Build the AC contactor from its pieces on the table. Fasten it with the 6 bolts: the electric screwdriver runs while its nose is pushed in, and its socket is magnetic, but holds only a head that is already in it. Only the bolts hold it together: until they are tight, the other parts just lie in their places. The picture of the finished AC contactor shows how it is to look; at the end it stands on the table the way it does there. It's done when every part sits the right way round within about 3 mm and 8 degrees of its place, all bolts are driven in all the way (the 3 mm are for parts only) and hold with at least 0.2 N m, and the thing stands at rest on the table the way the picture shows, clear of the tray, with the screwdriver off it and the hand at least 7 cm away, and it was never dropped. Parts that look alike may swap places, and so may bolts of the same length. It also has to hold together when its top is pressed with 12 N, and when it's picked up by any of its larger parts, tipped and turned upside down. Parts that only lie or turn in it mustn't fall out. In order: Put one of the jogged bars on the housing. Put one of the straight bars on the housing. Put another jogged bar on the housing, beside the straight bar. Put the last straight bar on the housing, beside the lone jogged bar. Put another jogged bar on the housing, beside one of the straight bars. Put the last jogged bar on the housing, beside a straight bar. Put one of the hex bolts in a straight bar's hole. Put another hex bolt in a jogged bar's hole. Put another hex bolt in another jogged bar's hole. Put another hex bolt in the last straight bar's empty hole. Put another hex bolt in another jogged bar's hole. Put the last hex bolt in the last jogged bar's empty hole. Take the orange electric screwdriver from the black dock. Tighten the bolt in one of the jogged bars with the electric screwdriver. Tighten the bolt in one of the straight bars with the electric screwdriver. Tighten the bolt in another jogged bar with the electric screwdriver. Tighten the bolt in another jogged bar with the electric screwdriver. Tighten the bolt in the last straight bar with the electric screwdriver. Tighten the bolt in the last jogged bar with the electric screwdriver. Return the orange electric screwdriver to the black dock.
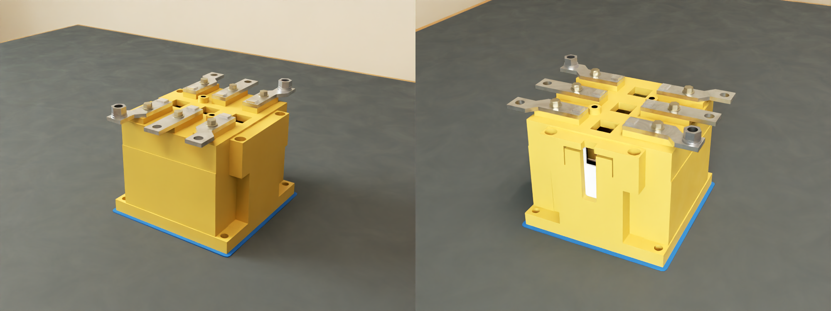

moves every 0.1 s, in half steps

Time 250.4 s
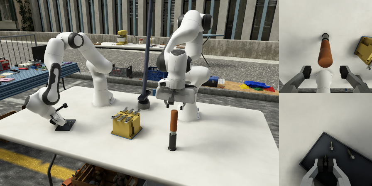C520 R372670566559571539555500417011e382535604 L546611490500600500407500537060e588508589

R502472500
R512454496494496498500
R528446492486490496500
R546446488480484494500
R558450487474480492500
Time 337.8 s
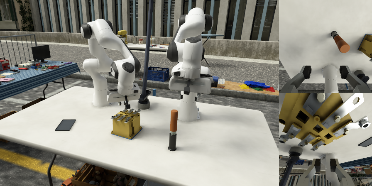C520 R470628544484591537405496468020e429517614 L560597486500600500407500537060e591508595

R390486509484512500500 L432530523
R390488511482514498500 L444538519
R390488509482514498500 L458546514
R390490509480516498500 L476544508
R390490509480516498500 L490536504
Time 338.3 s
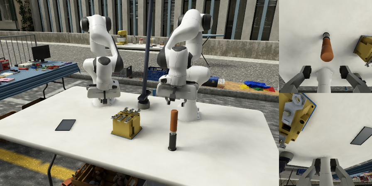C520 R441625546490597524402494481020e425510633 L546607490501600500407500537060e589508591

R390492509480516496500 L498524502
R392494509480516496500 L500518500
R392494509480516496500
R392494509482516496500 L500502500
R392494511484514496500
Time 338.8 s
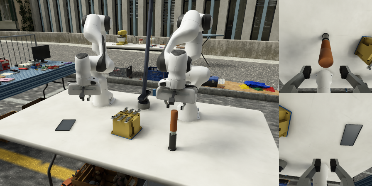C520 R413623549497600507400497496020e424508645 L546611490500600500407500537060e588508589

R394496511488512496500
R406496511492508498500
R424498509494506500500
R448498505
R468500502
